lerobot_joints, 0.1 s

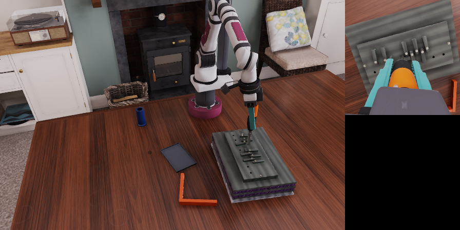R joints 1 21 97 -8 68 -88, 419 28 974, 9 16 -98, 89 -46 1, 30. Camera 1127 -416 1604, -79 17 -59, 25 97 -5
{"j1.pos": 1.3, "j2.pos": 21.3, "j3.pos": 96.7, "j4.pos": -7.9, "j5.pos": 67.6, "j6.pos": -88.2, "grip.pos": 37}

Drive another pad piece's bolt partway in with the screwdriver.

{"j1.pos": 1.8, "j2.pos": 18.1, "j3.pos": 101.5, "j4.pos": -7.2, "j5.pos": 66.1, "j6.pos": -88.6, "grip.pos": 0}
